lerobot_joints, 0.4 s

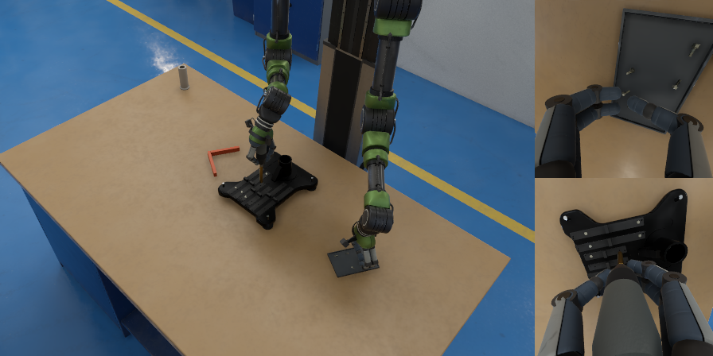R joints -41 -4 108 -27 -80 -135, 402 3 176, -7 -3 -100, -99 10 7, 19, tips 0 -23 145, 12 13 146, -12 13 146. L joints 38 9 69 11 -100 25, 410 473 20, 12 23 -97, -43 -86 -26, 7, tips 0 13 130, 12 -12 131, -12 -11 131. Torso joints 748. Base. Camera 1298 857 1330, -52 -48 -71, -69 72 2
{"right_j1.pos": -41.5, "right_j2.pos": -3.6, "right_j3.pos": 108.4, "right_j4.pos": -27.0, "right_j5.pos": -80.3, "right_j6.pos": -135.0, "right_grip.pos": 15, "right_thumb_x.pos": 0.0, "right_thumb_y.pos": -23.2, "right_thumb_z.pos": 144.5, "right_index_x.pos": 11.5, "right_index_y.pos": 12.9, "right_index_z.pos": 145.7, "right_middle_x.pos": -11.5, "right_middle_y.pos": 13.0, "right_middle_z.pos": 146.3, "left_j1.pos": 38.1, "left_j2.pos": 9.1, "left_j3.pos": 68.5, "left_j4.pos": 10.6, "left_j5.pos": -100.2, "left_j6.pos": 25.0, "left_grip.pos": 6, "left_thumb_x.pos": 0.0, "left_thumb_y.pos": 12.9, "left_thumb_z.pos": 129.9, "left_index_x.pos": 11.5, "left_index_y.pos": -11.7, "left_index_z.pos": 130.5, "left_middle_x.pos": -11.5, "left_middle_y.pos": -11.2, "left_middle_z.pos": 130.8, "t1.pos": 747.6, "forward.pos": 0.0, "left.pos": 0.0, "turn_left.pos": 0.0}

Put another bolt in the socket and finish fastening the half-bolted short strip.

{"right_j1.pos": -41.2, "right_j2.pos": -4.0, "right_j3.pos": 107.8, "right_j4.pos": -27.0, "right_j5.pos": -79.3, "right_j6.pos": -134.8, "right_grip.pos": 3, "right_thumb_x.pos": 0.0, "right_thumb_y.pos": -0.2, "right_thumb_z.pos": 135.4, "right_index_x.pos": 11.5, "right_index_y.pos": -4.1, "right_index_z.pos": 137.6, "right_middle_x.pos": -11.5, "right_middle_y.pos": -7.5, "right_middle_z.pos": 136.7, "left_j1.pos": 38.1, "left_j2.pos": 9.1, "left_j3.pos": 68.5, "left_j4.pos": 10.6, "left_j5.pos": -100.2, "left_j6.pos": 25.0, "left_grip.pos": 6, "left_thumb_x.pos": 0.0, "left_thumb_y.pos": 12.1, "left_thumb_z.pos": 129.9, "left_index_x.pos": 11.5, "left_index_y.pos": -11.8, "left_index_z.pos": 130.4, "left_middle_x.pos": -11.5, "left_middle_y.pos": -11.3, "left_middle_z.pos": 130.7, "t1.pos": 747.7, "forward.pos": 0.0, "left.pos": 0.0, "turn_left.pos": 0.0}
